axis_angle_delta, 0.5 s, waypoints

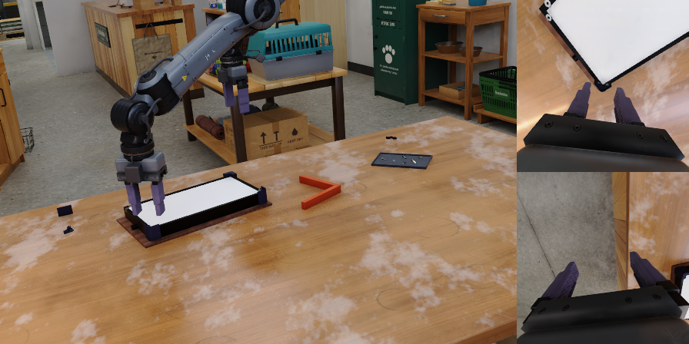R 157 -185 151, 0 0 -100, -42 91 0, 94. L 358 377 81, 0 -1 -100, -97 26 0, 44. Base. Camera 109 1581 583, 0 -94 -35, -99 3 -10

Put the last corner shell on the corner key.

right position: 0.0 0.0 0.0
left position: 0.1 -0.1 5.1; rotation: -0.37 0.93 0.04 0.1
